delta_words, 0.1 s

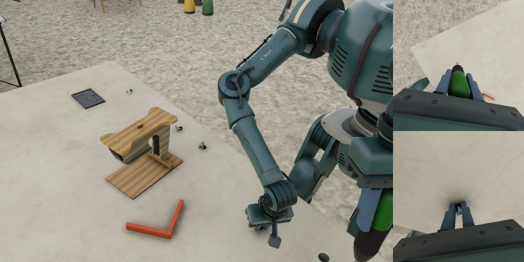R 182 785 609, -6 95 32, -99 0 -17, 15. L 252 376 301, 1 99 -14, -100 1 -2, 34. Base. Camera 800, 0 60 80, 100 0 0

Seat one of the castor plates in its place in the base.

R up 10 tipaway 0 close 14 L up 2 close 34 B500500500
